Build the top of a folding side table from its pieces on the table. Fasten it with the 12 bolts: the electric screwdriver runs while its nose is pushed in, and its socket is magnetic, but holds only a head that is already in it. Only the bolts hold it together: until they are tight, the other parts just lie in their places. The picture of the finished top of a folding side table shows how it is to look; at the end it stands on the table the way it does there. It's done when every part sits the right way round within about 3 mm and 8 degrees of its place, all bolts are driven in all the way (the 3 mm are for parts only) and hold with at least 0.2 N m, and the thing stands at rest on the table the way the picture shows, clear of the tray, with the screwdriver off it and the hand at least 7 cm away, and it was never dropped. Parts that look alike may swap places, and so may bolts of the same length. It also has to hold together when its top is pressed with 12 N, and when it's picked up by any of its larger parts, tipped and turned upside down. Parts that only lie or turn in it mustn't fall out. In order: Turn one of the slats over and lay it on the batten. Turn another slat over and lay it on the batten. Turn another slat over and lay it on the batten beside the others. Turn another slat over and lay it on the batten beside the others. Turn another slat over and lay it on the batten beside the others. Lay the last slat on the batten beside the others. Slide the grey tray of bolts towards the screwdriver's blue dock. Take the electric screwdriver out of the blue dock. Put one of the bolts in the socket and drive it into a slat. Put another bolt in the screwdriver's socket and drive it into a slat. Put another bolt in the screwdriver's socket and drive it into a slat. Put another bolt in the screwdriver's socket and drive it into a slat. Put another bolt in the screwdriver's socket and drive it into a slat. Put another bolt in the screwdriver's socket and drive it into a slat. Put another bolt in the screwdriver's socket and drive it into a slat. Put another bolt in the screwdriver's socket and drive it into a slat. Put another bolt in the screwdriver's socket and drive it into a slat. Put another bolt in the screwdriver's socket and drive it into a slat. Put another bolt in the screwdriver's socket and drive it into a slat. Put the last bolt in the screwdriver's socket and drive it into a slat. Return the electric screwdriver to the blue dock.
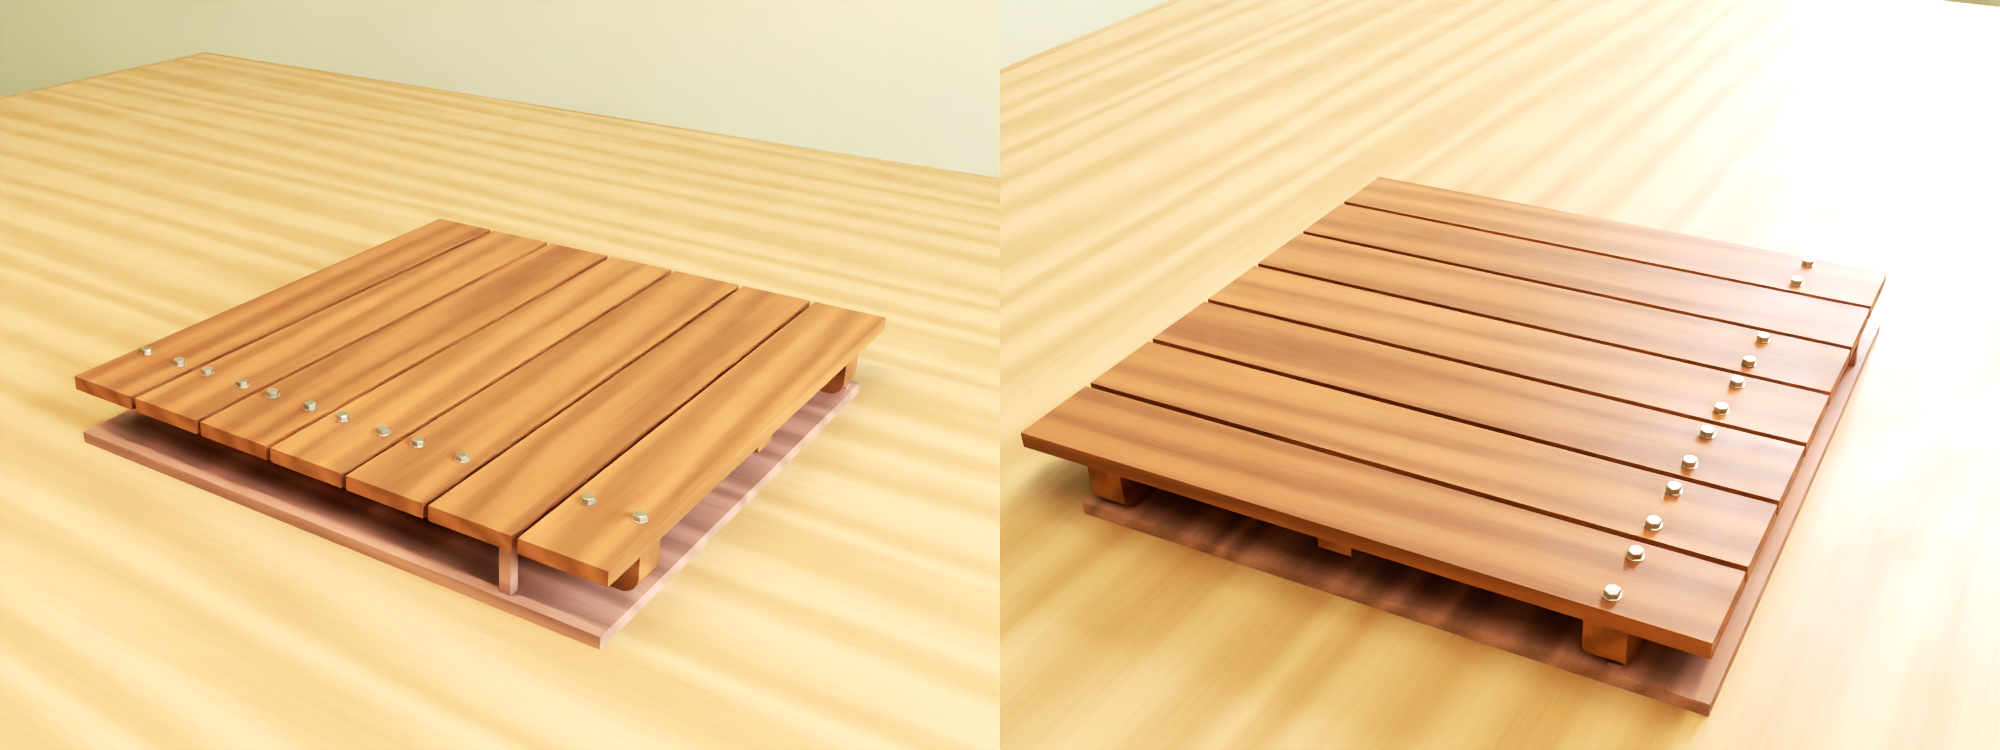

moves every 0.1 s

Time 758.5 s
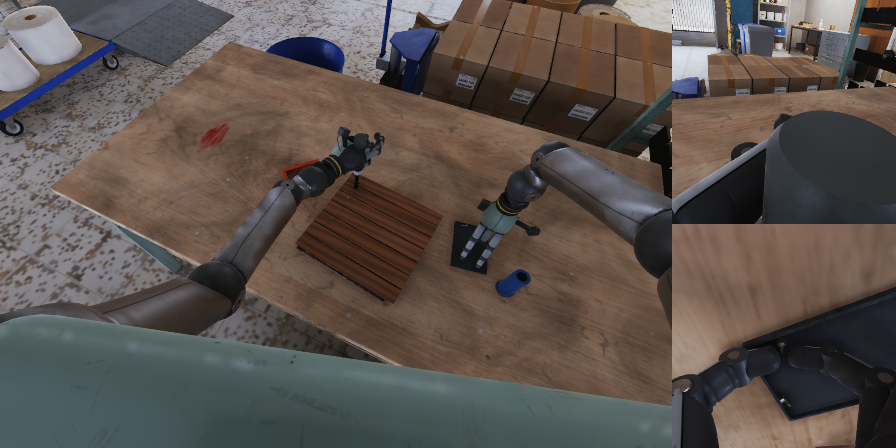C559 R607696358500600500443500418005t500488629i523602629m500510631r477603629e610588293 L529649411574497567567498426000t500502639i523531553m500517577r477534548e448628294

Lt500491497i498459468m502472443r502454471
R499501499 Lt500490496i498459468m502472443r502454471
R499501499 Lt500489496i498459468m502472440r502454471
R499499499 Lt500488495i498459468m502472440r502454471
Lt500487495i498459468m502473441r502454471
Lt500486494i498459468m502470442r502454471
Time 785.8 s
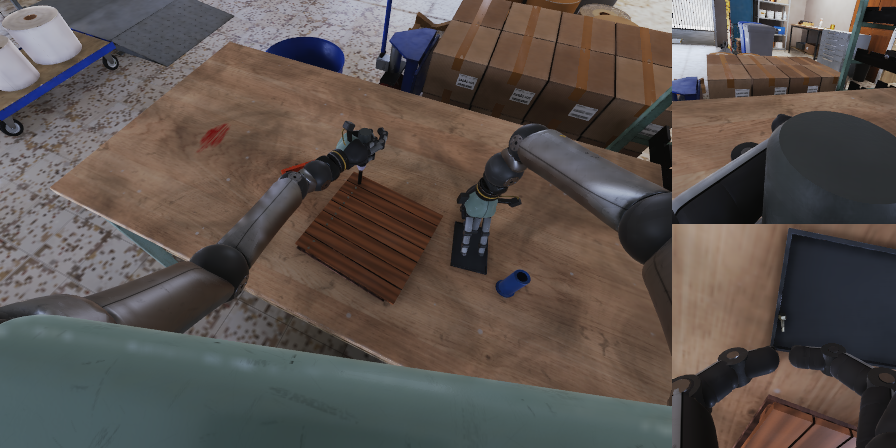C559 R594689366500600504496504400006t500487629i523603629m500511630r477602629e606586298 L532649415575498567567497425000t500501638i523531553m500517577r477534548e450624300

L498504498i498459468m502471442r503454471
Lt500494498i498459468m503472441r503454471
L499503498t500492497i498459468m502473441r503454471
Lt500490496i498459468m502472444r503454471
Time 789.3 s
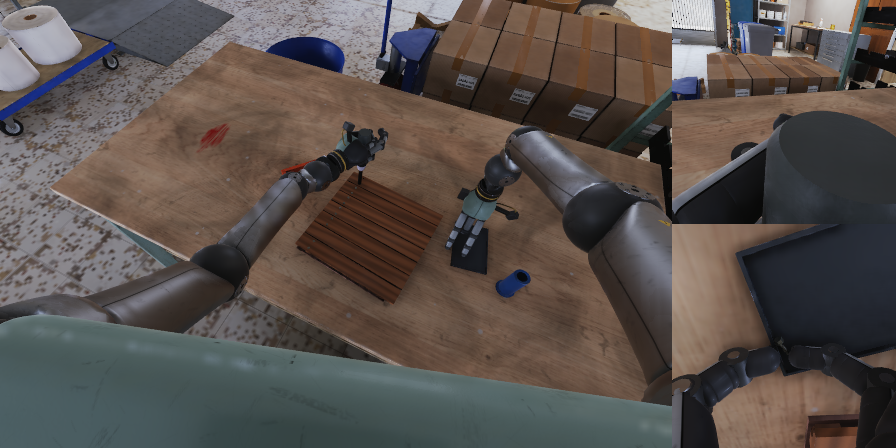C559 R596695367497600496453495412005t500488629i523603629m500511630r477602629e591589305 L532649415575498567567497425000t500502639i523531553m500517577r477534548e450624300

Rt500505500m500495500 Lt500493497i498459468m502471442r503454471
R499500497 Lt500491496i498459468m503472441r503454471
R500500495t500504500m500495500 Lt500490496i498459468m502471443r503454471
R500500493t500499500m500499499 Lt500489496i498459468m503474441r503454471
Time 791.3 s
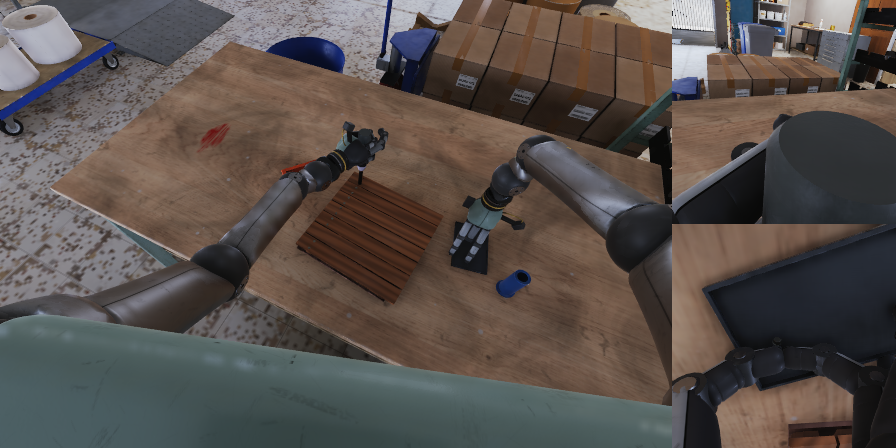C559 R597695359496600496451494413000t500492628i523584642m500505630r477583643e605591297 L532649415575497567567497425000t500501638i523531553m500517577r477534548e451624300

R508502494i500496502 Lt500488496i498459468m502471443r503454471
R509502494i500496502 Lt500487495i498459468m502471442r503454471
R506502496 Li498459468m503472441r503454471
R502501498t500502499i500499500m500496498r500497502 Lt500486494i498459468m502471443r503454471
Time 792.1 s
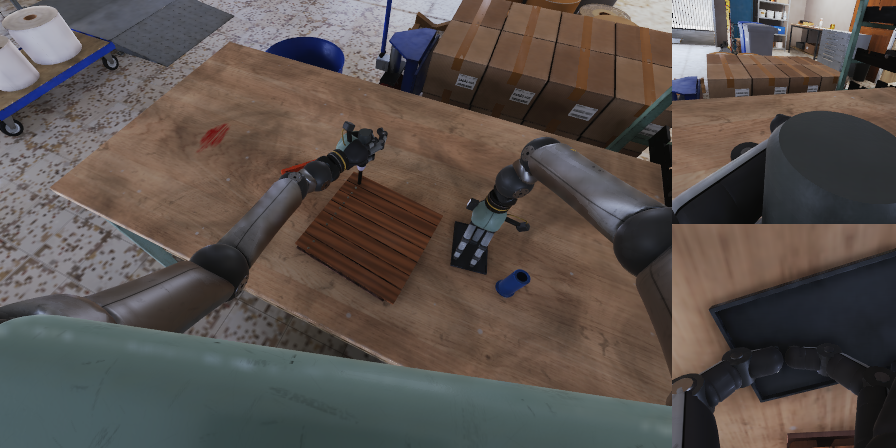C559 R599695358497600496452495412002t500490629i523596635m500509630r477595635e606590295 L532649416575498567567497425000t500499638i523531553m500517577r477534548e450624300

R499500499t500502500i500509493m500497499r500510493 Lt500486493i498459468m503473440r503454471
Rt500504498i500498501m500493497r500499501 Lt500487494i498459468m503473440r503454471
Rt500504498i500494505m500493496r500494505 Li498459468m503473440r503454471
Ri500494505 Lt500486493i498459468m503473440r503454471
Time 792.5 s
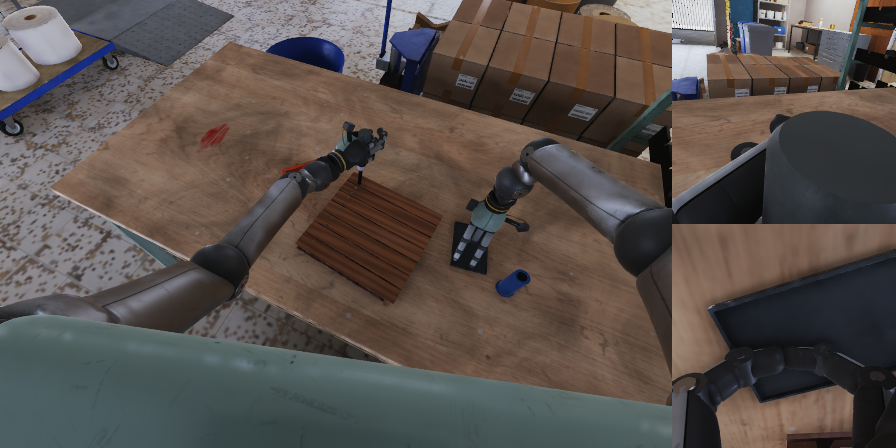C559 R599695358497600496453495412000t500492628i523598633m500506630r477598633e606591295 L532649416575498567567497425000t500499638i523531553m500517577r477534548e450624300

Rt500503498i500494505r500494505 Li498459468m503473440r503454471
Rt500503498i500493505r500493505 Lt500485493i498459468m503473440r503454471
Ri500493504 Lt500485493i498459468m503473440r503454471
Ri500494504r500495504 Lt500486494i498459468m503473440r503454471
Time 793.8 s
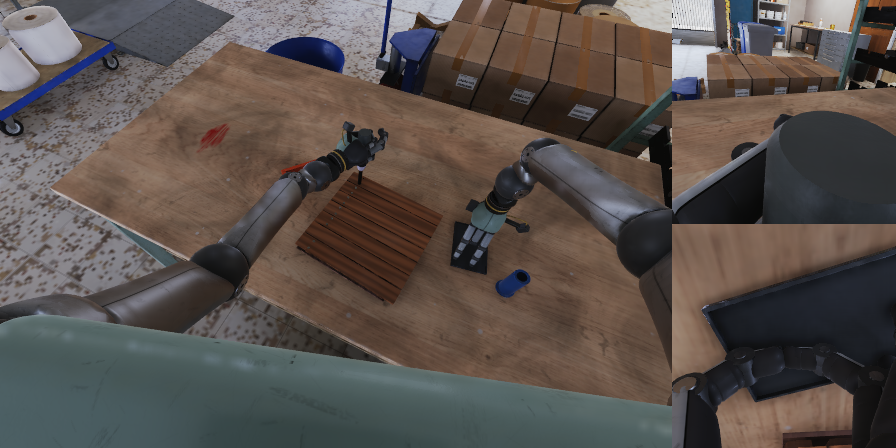C559 R599695357497600496453494412000t500492628i523585642m500506630r477584642e607591295 L532649416575498567567497425000t500502638i523531553m500517577r477534548e450623300

Rt500496501m500505501 Lt500487495i498459468m502470442r503454471
Ri500513490m500504501r500512491 Lt500487494i498459468m502471442r503454471
Rr500507494 Lt500486494i498459468m503472441r503454471
R499500499 Lt500486494i498459468m502471443r503454471
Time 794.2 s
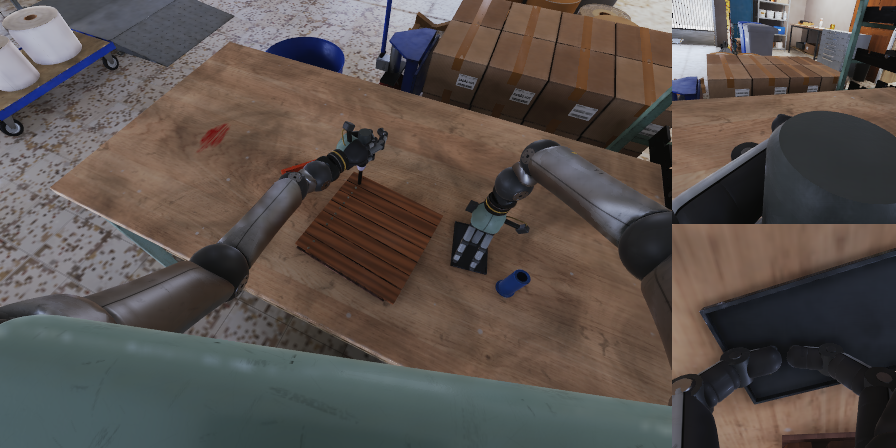C559 R599695357497600496452495412004t500489629i523602630m500510631r477600631e607591294 L532649416575498567567497425000t500500638i523531553m500517577r477534548e450624300

Rt500499500 Lt500485494i498459468m502471442r503454471
R499501499 Lt500485493i498459468m503472441r503454471
Lt500484492i498459468m503473440r503454471
Rt500504500m500497500 Lt500483492i498459468m503473441r503454471
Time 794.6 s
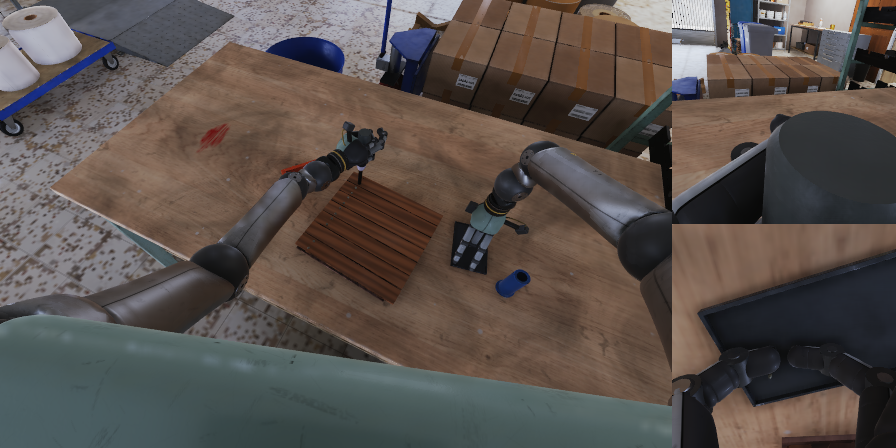C559 R599696356497600496453495412005t500488629i523603629m500510631r477602629e607591294 L532649416575498567567497425000t500499638i523531553m500517577r477534548e450624300

R499500500t500505500m500495500 Lt500483492i498459468m503473440r503454471
R499501500m500495500 Lt500492497i498459468m503473440r503454471
Rt500500499m500499500 Lt500496498i498459468m503473441r503454471
R499500499t500502499i500498501m500496498r500499502 Lt500497499i498459468m503473441r503454471
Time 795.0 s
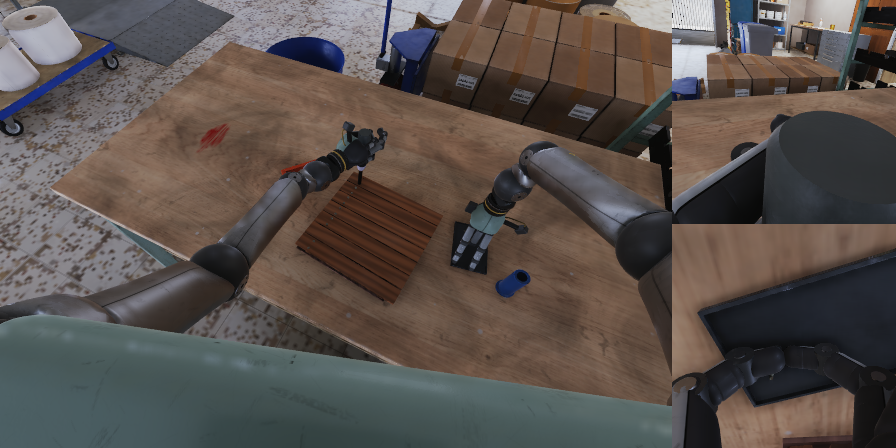C559 R599696357497600496452495412000t500492629i523603629m500507631r477602629e607591294 L532649416575498567567497425000t500500638i523531553m500517577r477534548e450624300

Rt500503498i500495505m500493496r500496504 Lt500493497i498459468m503473440r503454471
Ri500494505r500494505 Lt500491496i498459468m502471443r503454471
Ri500494505r500494505 Lt500489496i498459468m502472443r503454471
Ri500494505r500494505 Lt500488495i498459468m502472443r503454471
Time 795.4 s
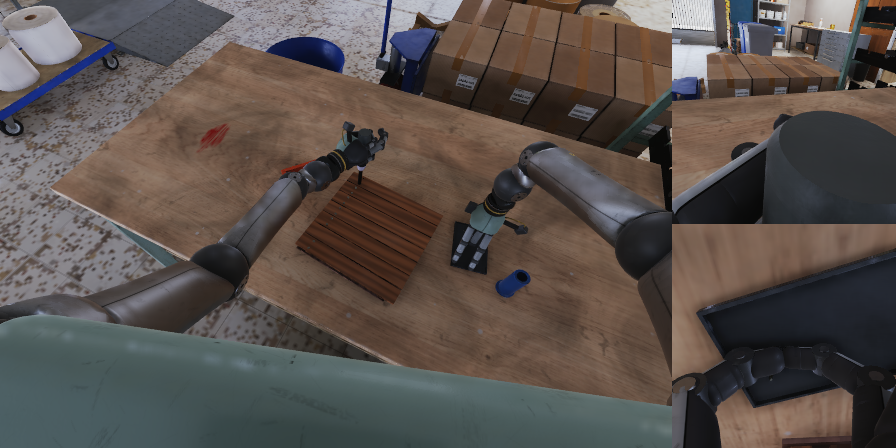C559 R599696357497600496452495412000t500492628i523599632m500505630r477598633e607591294 L532649416575498567567497425000t500502638i523531553m500517577r477534548e450623300

Ri500494505r500494505 Lt500487495i498459468m502470443r503454471
Ri500494505r500494505 Li498459468m502471442r503454471
Ri500494505r500494505 Lt500486494i498459468m503472441r503454471
Ri500492506r500493505 Li498459468m502471443r503454471
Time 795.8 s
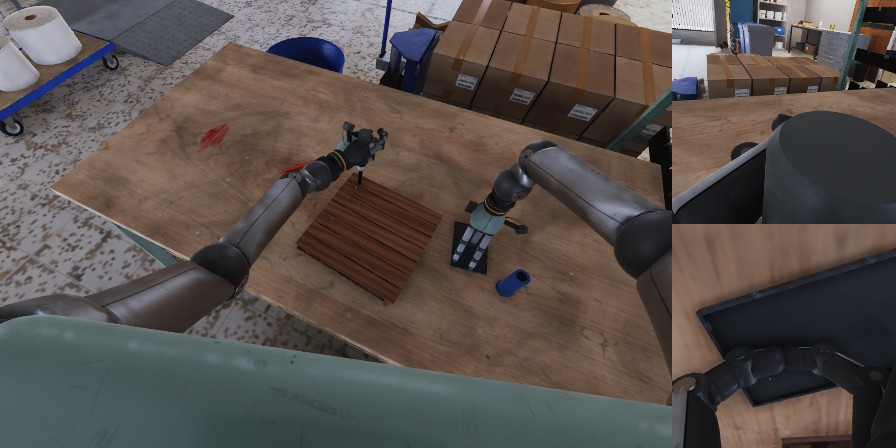C559 R599696357497600496453495412000t500492628i523596635m500505630r477595635e606591295 L532649416575497567567497425000t500500638i523531553m500517577r477534548e450623301

Lt500485493i498459468m502471442r503454471
Lt500485493i498459468m503472441r503454471
Lt500484492i498459468m503472441r503454471
Lt500486494i498459468m503472441r503454471
Lt500486493i498459468m503472441r503454471
Lt500494497i498459468m503473441r503454471
Lt500494498i498459468m503473441r503454471
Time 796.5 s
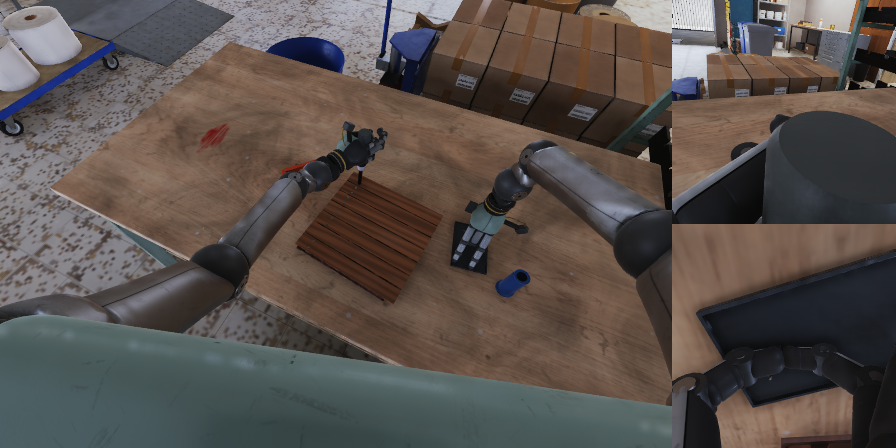C559 R599696357496600495453494412000t500492628i523591638m500505630r477593637e606591295 L532649416575497567567497425000t500500638i523531553m500517577r477534548e450623301

Li498459468m503472441r503454471
Li498459468m503472441r503454471
Lt500491496i498459468m502471443r503454471
Lt500490496i498459468m502471442r503454471
Lt500489495i498459468m503472441r503454471
Lt500488495i498459468m502471443r503454471
Lt500487494i498459468m502471442r503454471
Lt500486494i498459468m503472441r503454471
Lt500486494i498459468m502471443r503454471
Lt500485494i498459468m502471442r503454471
Lt500485493i498459468m503472441r503454471
Lt500484492i498459468m503472441r503454471
Lt500486494i498459468m503473441r503454471
Lt500491496i498459468m503473441r503454471
Lt500495498i498459468m503473441r503454471
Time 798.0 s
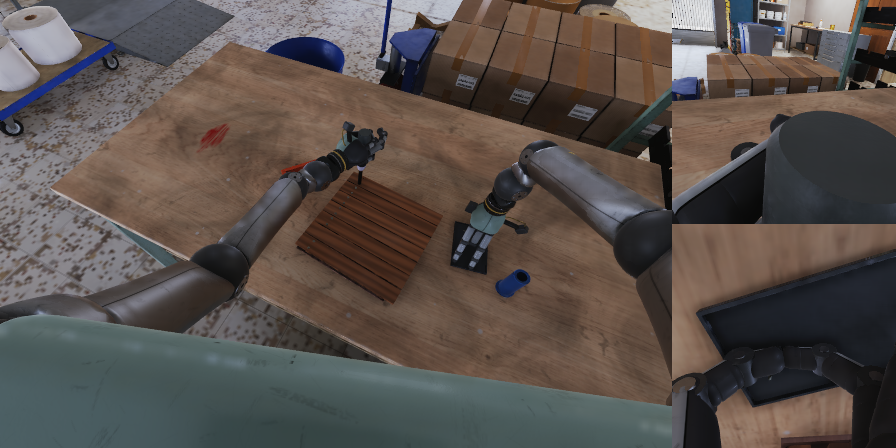C559 R599696357496600495453494412000t500492628i523591638m500505630r477593637e606591295 L532649416575497567567497425000t500500638i523531553m500517577r477534548e450623301

Lt500496498i498459468m503472441r503454471
Li498459468m503472441r503454471
Lt500493497i498459468m502471443r503454471
Lt500491497i498459468m502472444r503454471
Lt500490496i498459468m502472443r503454471
Lt500489496i498459468m502470443r503454471
Lt500488495i498459468m502471442r503454471
Lt500487495i498459468m503472441r503454471
Li498459468m502471443r503454471
Lt500486494i498459468m502471442r503454471
Lt500486494i498459468m503472441r503454471
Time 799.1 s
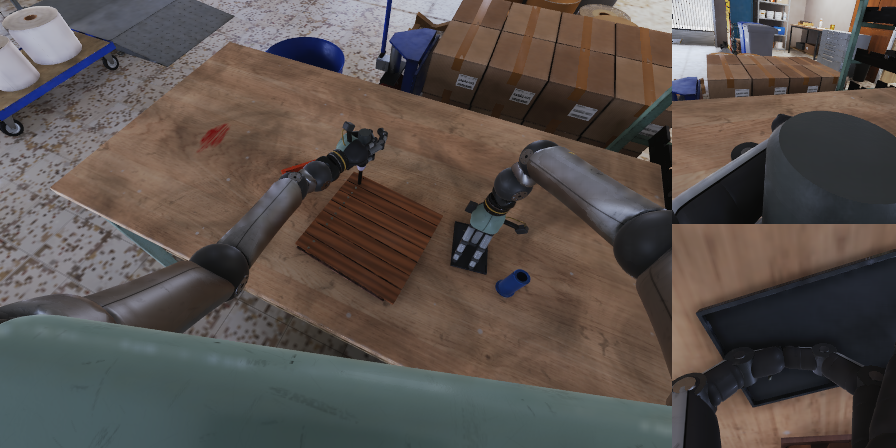C559 R599696357496600495453494412000t500492628i523591638m500505630r477593637e606591295 L532649416575497567567497425000t500499638i523531553m500517577r477534548e450623301

Lt500485493i498459468m502471443r503454471
Lt500484493i498459468m502471442r503454471
Lt500484492i498459468m503472441r503454471
Lt500483492i498459468m503473441r503454471
Lt500493497i498459468m503473441r503454471
R499500500 Lt500496498i498459468m503473441r503454471
R499496500 Lt500497499i498459468m503473441r503454471
R498491501i500498501m500496498 Li498459468m503472441r503454471
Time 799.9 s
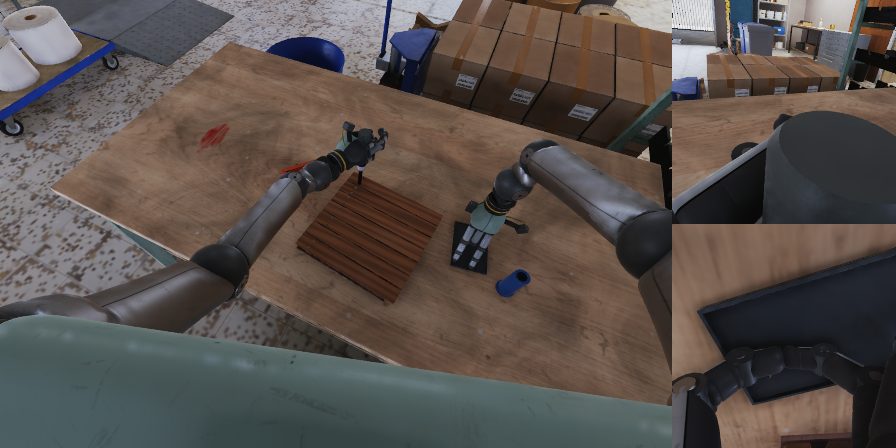C559 R599695357497600496453495412000t500492628i523590640m500505630r477591639e607591294 L532649416575498567567497425000t500502639i523531553m500517577r477534548e450623300

R496487505502502498500m500495497 Lt500493498i498459468m503473441r503454471
R493486508502503498500i500501499r500499500 Lt500492497i498459468m502472444r503454471
R490488510503504498500t500501499i500507495m500499498r500505497 Lt500490496i498459468m503472440r503454471
R490491509503504499500t500498500i500515489m500502499r500511491 Lt500489495i498459468m502470443r503454471
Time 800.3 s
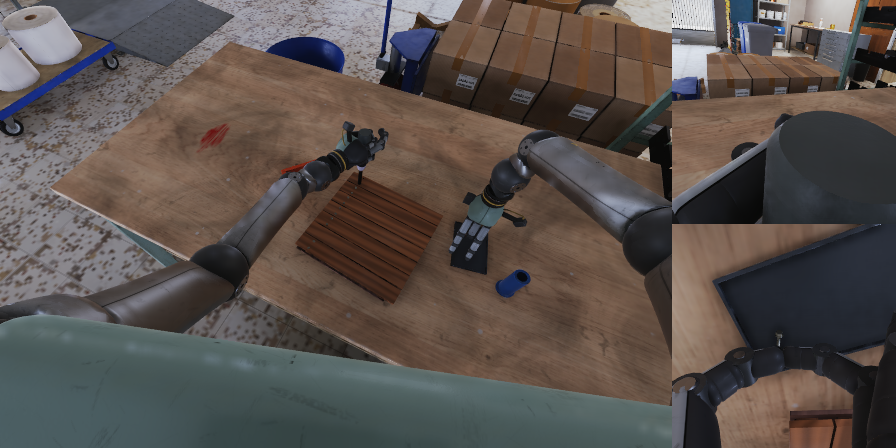C559 R596690360499600499449499414000t500492628i523588641m500506630r477591638e608589295 L532649416575498567567497425000t500502639i523531553m500517577r477534548e450624300

R494494506t500496500i500513490m500505500r500513490 Lt500488495i498459468m502471443r503454471
R496497504501501499500t500496501i500509493 Lt500487495i498459468m502472443r503454471
Ri500505496 Lt500487495i498459468m503474442r503454471
Ri500505496 Lt500487494i498459468m502472444r503454471
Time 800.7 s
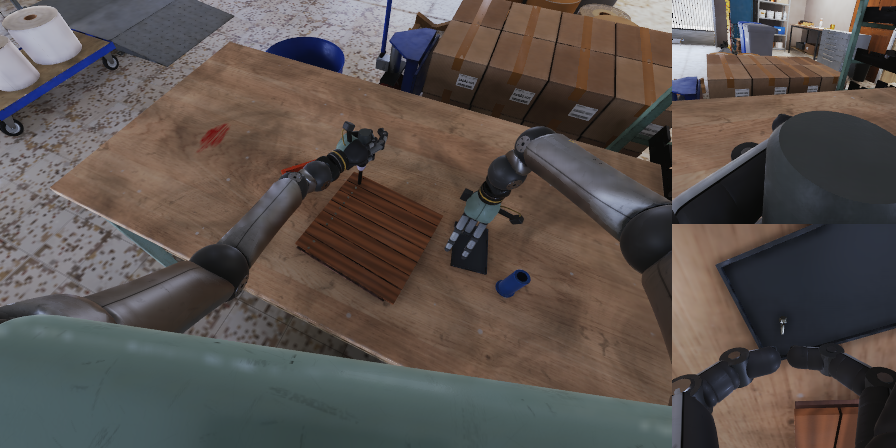C559 R595689362500600501447500415004t500488629i523601631m500510630r477602629e607589295 L532649416575498567567497425000t500500638i523531553m500517577r477534548e450624300

Lt500486494i498459468m502472443r503454471
Lt500485493i498459468m503474442r503454471
Lt500485493i498459468m502472444r503454471
Lt500484493i498459468m502473443r503454471
Lt500484492i498459468m503474442r503454471
Lt500485493i498459468m503474442r503454471
Lt500494497i498459468m503474442r503454471
Lt500496499i498459468m503474442r503454471
Lt500497499i498459468m503474442r503454471
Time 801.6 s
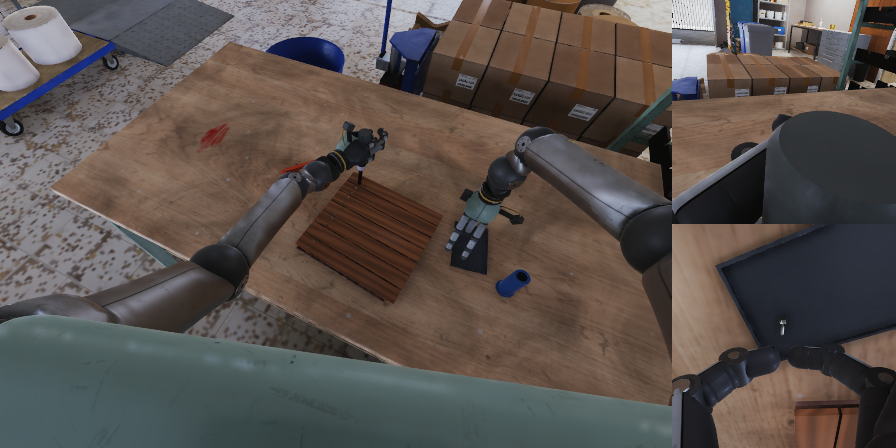C559 R595689362500600501447500415005t500488629i523602630m500510630r477602629e607589295 L532649416575498567567497425000t500501638i523531553m500517577r477534548e450624300

Li498459468m503474442r503454471
Lt500493497i498459468m503471442r503454471
Lt500491497i498459468m503472441r503454471
Lt500490496i497459468m503473441r503454471
Lt500489496i497459468m502472444r503454471
Lt500488495i497459468m503472440r503454471
Lt500487495i497459468m502470443r503454471
Lt500487494i497459468m502471443r503454471
Lt500486494i497459468m502472443r503454471
Lt500486494i497459468m503474442r503454471
Lt500485493i497459468m502472444r503454471
Lt500485493i497459468m502472443r503454471
Lt500484492i497459468m503474442r503454471
Lt500483492i497459468m503474442r503454471
Li497459468m503474442r503454471
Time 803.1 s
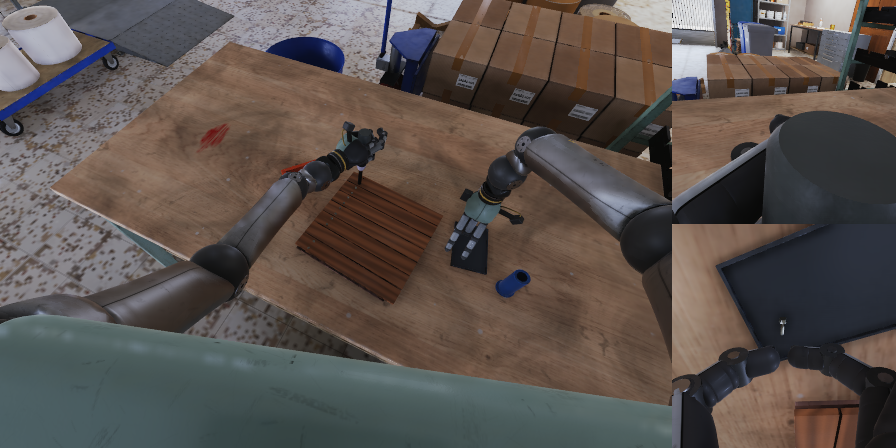C559 R595689362500600501447500415005t500488629i523602630m500510630r477602629e607589295 L532649416575498567567497425000t500498637i523531553m500517577r477534548e450624300

Lt500491496i497459468m503474442r503454471
Lt500496498i497459468m503474442r503454471
Lt500497499i497459468m503474442r503454471
Lt500496499i497459468m503474442r503454471
Lt500494498i497459468m503474442r503454471
Lt500492497i497459468m503470442r503454471
Lt500491497i497459468m503472441r503454471
Lt500490496i497459468m503473441r503454471
Lt500489496i497459468m502472444r503454471
Lt500488495i497459468m503472440r503454471
Lt500487495i497459468m502470443r503454471
Lt500486494i497459468m503471442r503454471
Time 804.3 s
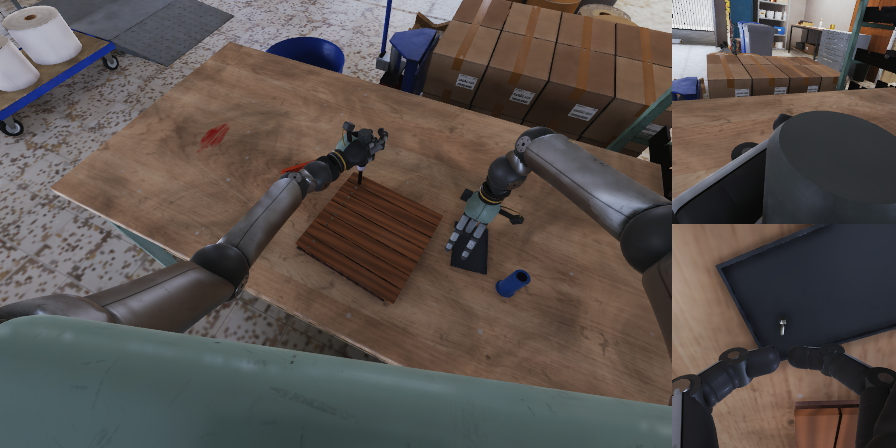C559 R595689362500600501447500415005t500488629i523602630m500510630r477602629e607589295 L532649416575498567567497425000t500501639i523531553m500517577r477534548e450624300

Lt500486494i497459468m502472443r503454471
Lt500485493i497459468m502472443r503454471
Lt500485493i497459468m502472443r503454471
Lt500484493i497459468m502473443r503454471
Lt500484492i497459468m502473443r503454471
Lt500483492i497459468m502473443r503454471
R500501499500501500500 Lt500493497i497459468m502473443r503454471
R500503499500503500500 Lt500496498i497459468m503474442r503454471
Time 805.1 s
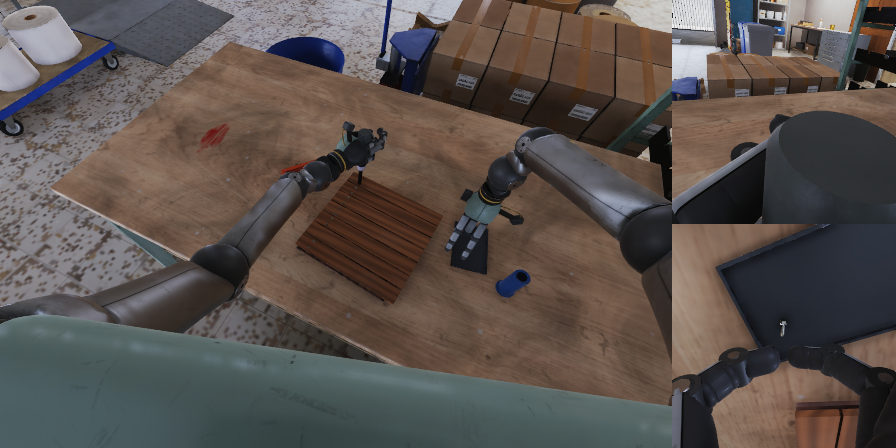C559 R595689362500600501447500415005t500488629i523602630m500510630r477602629e607589295 L532649416575498567567497425000t500499638i523531553m500517577r477534548e450624300

R500504498500504500500 Lt500497499i497459468m503474442r503454471
R501504498500504500500 Li497459468m503474441r503454471
R501504498500504500500 Lt500493498i497459468m502472444r503454471
R500505498500503500500 Lt500492497i497459468m503472441r503454471
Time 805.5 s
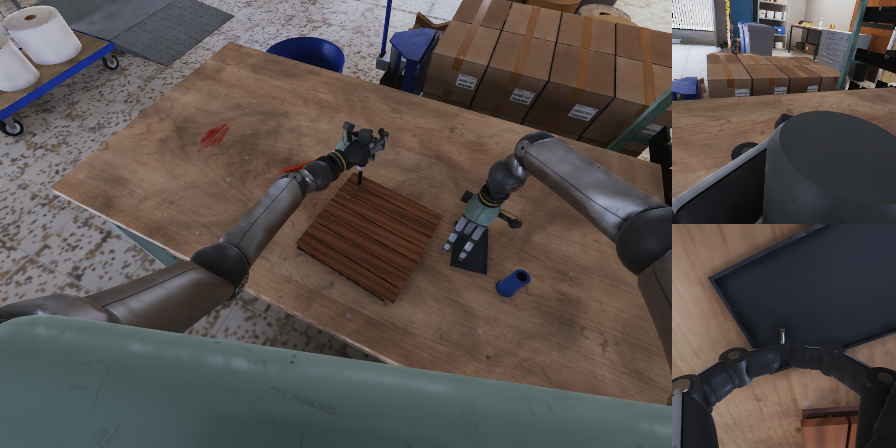C559 R595692362500600500441500419005t500488629i523602630m500510630r477602629e607590295 L532649416575498567567497425000t500503639i523531553m500517577r477534548e450624300

R500505498500502500500 Lt500490496i497459468m502470443r503454471
R500505499500502500500 Lt500489496i497459468m502472444r503454471
R500505499500502500500 Lt500488495i497459468m502472443r503454471
R499504499 Lt500487495i497459468m502470443r503454471
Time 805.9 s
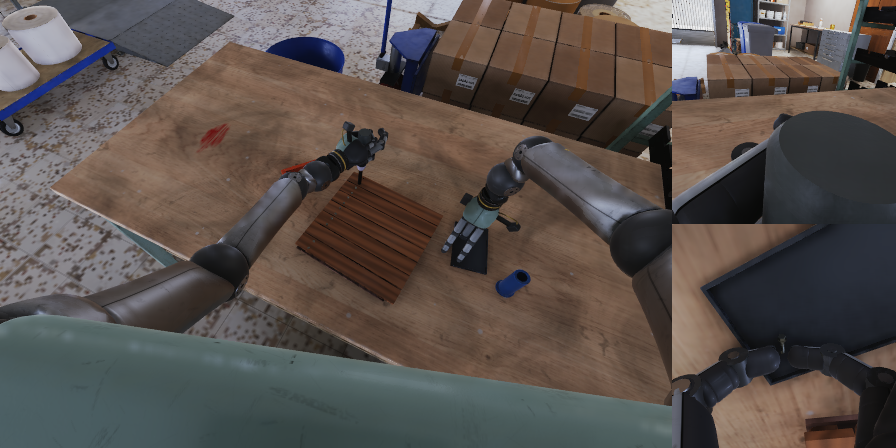C559 R596694361499600500439500421005t500488629i523602630m500510630r477602629e605591295 L532649416575498567566497425000t500502639i523531553m500517577r477534548e450624300

R499503500 Lt500487494i497459468m503471442r503454471
R499503500 Lt500486494i497459468m503472441r503454471
R499502499 Lt500486493i497459468m502471443r503454471
R499501499 Lt500485493i497459468m503471442r503454471
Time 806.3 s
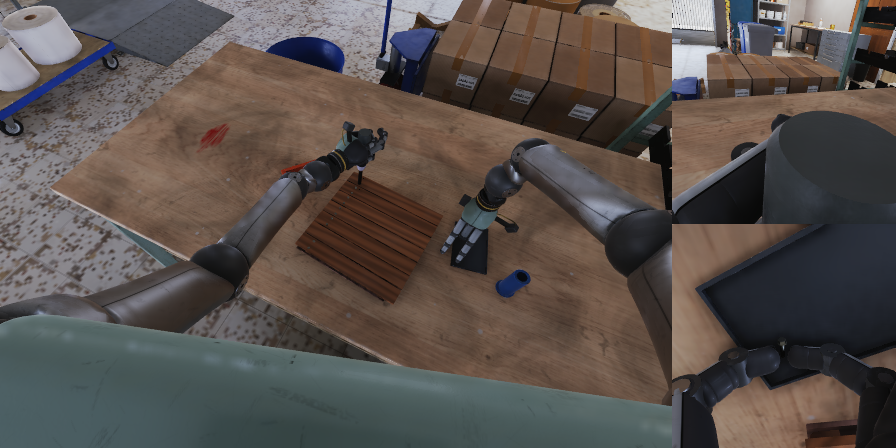C559 R595696362499600500439500421005t500488629i523602630m500510630r477602629e604592296 L532649416575498567567497425000t500500638i523531553m500517577r477534548e450624300

R500501499 Lt500485493i497459468m503472441r503454471
Lt500484493i497459468m502471443r503454471
R499501499 Li497459468m503471442r503454471
Lt500483492i497459468m503471442r503454471
R499499499 Lt500492497i497459468m503471442r503454471
Lt500496498i497459468m503471442r503454471
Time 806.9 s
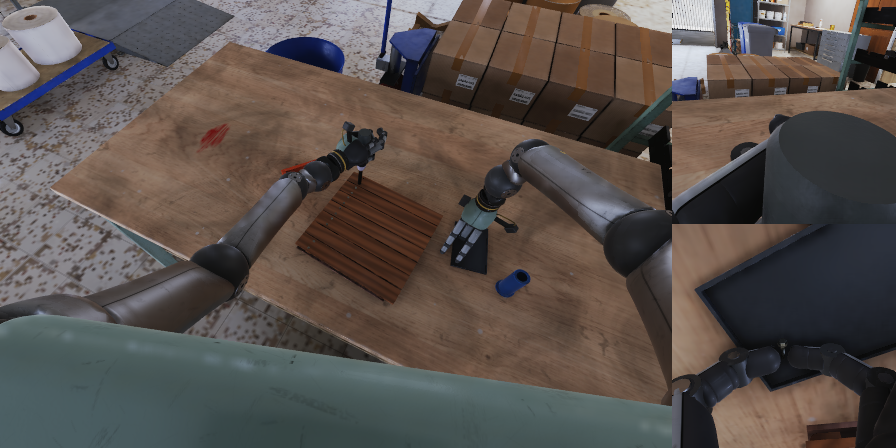C559 R595696362500600500439500421005t500488629i523602630m500510630r477602629e604592296 L532649416575497567567497425000t500499638i523531553m500517577r477534548e450623300

Lt500497499i497459468m503471442r503454471
Li497459468m503471442r503454471
Li497459468m503471442r503454471
Lt500492497i497459468m503472441r503454471
Lt500491496i497459468m503473442r503454471
Lt500490496i497459468m502472444r503454471
R499500499 Lt500489495i497459468m503472441r503454471
R499501499 Lt500488495i497459468m502471443r503454471
R499502499 Lt500487495i497459468m503474441r503454471
Rt500502500m500498500 Lt500487495i497459468m502472443r503454471
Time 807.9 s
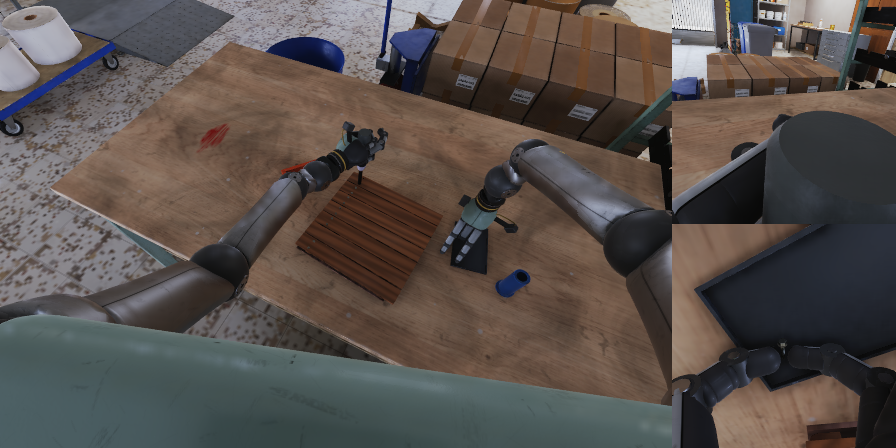C559 R596696362500600501439500421004t500488628i523602630m500510630r477602629e604592296 L532649416575497567566497425000t500501638i523531553m500517577r477534548e450623301

R499501498t500505500m500495500 Lt500486494i497459468m503474441r503454471
Lt500486494i497459468m502472443r503454471
R500500499m500496501 Lt500485493i497459468m503474441r503454471
Rt500499500m500499500 Lt500484493i497459468m502472443r503454471
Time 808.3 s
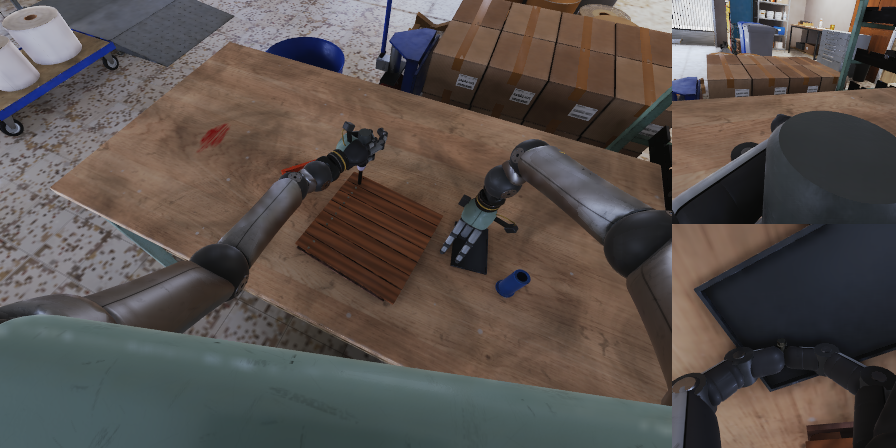C559 R595696362500600501439500421000t500492629i523602630m500507631r477602629e604592296 L532649416575497567566497425000t500500638i523531553m500517577r477534548e450623300

Rt500501499i500499501m500496498r500498501 Lt500484492i497459468m502472444r503454471
Rt500502498i500495504m500495496r500494505 Lt500483492i497459468m502473443r503454471
Ri500493506m500496497r500494505 Lt500492497i497459468m502473443r503454471
Rt500503498i500493506m500495497r500494505 Lt500496498i497459468m503474442r503454471
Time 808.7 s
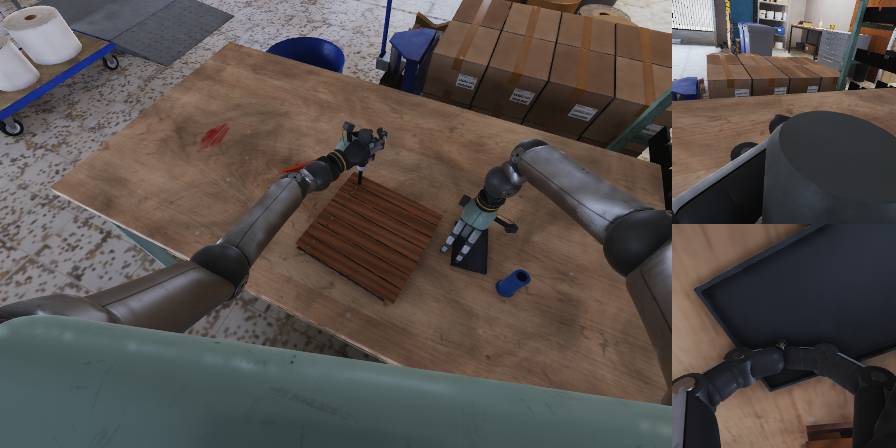C559 R595696362499600500439500421000t500491628i523600632m500506630r477598633e604592296 L532649416575497567567497425000t500499638i523531553m500517577r477534548e450623300

Rr500494505 Lt500497499i497459468m502472444r503454471
Ri500492506r500493505 Lt500493497i497459468m502472443r503454471
Ri500492506 Lt500490496i497459468m502472443r503454471
Ri500492506r500494504 Lt500489496i497459468m502472443r503454471
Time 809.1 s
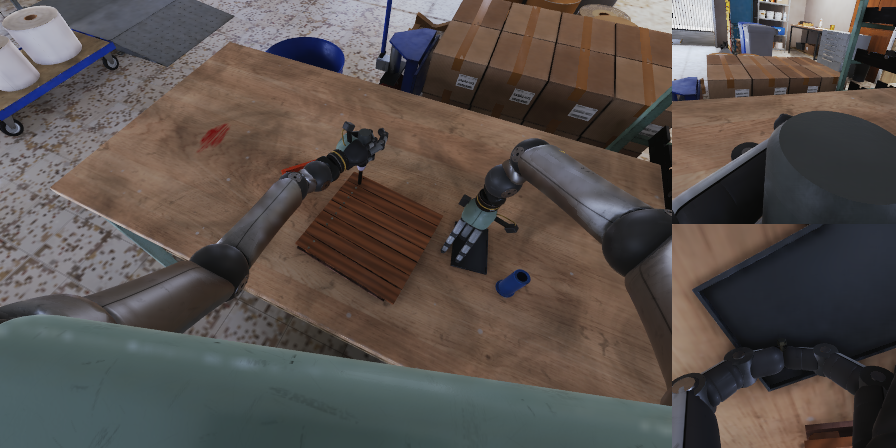C559 R595696361499600500439499421000t500491628i523597634m500506630r477594637e604592296 L532649416575497567567497425000t500502639i523531553m500517577r477534548e450623301

Ri500494505m500496498r500493504 Lt500488495i497459468m503474442r503454471
Rm500495498r500493504 Lt500488495i497459468m502472444r503454471
Ri500492506r500493504 Lt500487494i497459468m502472443r503454471
Rr500493504 Lt500486494i497459468m503474442r503454471
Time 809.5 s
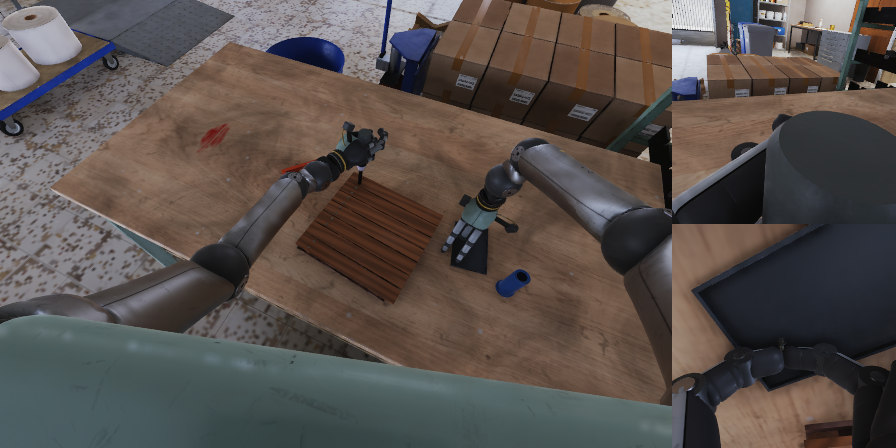C559 R595696361499600499439498421000t500491628i523596635m500505630r477591638e604592297 L532649416575497567567497425000t500500638i523531553m500517577r477534548e450623301

Rr500493504 Lt500486494i497459468m502472444r503454471
Lt500485493i497459468m502473443r503454471
R500499501r500493504 L499503498t500485493i497459468m503474442r503454471
R501495501 L499502498t500484493i497459468m503474441r503454471
R501487500r500493504 L498499498t500486494i497459468m503474441r503454471
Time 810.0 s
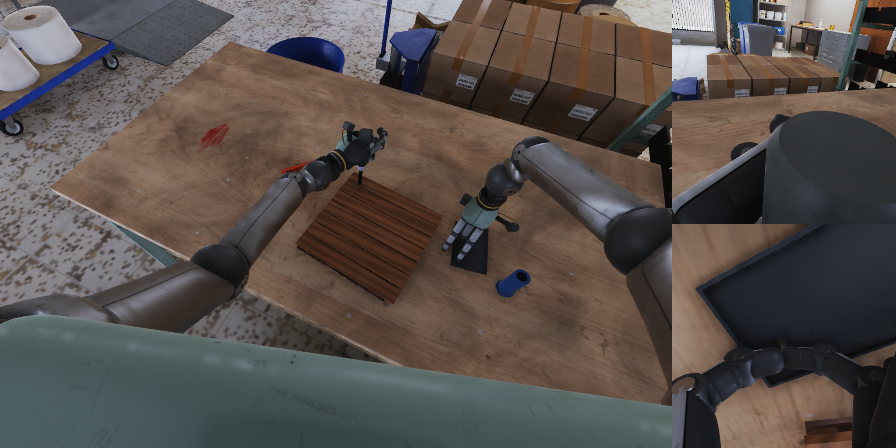C559 R595695361499600499439499421000t500491628i523591638m500505630r477586641e604592296 L532649415575497567566497425000t500499638i523531553m500517577r477534548e450624300

R500478500r500493504 L498494498i497459468m503474441r503454471
R497473499503507501500r500493503 L499489498t500494497i497459468m503474441r503454471
R491471497506519506500 L499482498t500496498i497459468m503474441r503454471
R487475494508529510500 L501475495t500496498i497459468m503474441r503454471
